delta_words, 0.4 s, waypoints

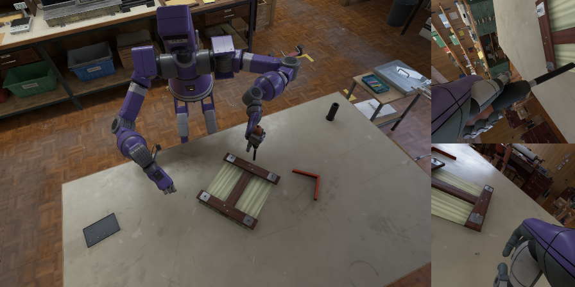R -264 1023 542, 4 100 5, 69 1 -73, 5, tips 17 33 107, 18 62 108, 6 44 74, -10 40 66. L 160 808 600, 64 34 -69, 75 -9 65, 0, tips 65 -96 79, 21 -30 73, 5 -26 65, -11 -25 60. Base. Camera 1119, -4 79 61, 100 5 0

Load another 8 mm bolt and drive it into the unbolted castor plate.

R right 43 down 36 near 13 tipaway 1 ccw 9 tipright 2 close 1t500500500i500499500m500500500r500500500 L up 1 tipaway 0t499499501i500500496m500497495r500497496 B500500500
